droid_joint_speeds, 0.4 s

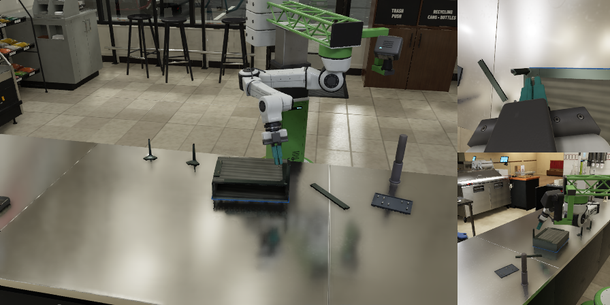R joints 124 86 -94 134 81 -66 24, 587 -367 169, 42 2 -91, -22 -97 -12, 6. Torso joints 359. Base. Camera 1940 -1019 965, -85 28 -45, 32 95 -1

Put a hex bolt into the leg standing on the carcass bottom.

[0.00, -0.20, -0.27, -0.07, -0.32, 0.07, -0.03, 1.00, 0.001, 0.000, 0.000, 0.000]
